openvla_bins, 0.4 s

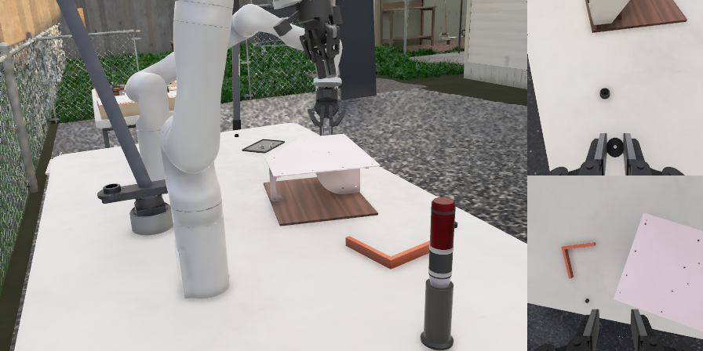R 132 -235 1130, 22 95 22, -40 -12 91, 32. L 209 -150 1748, -5 96 -28, -99 -2 10, 16. Camera 510, -6 -95 -32

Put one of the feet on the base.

104 123 139 114 118 89 96 108 113 63 96 112 154 0
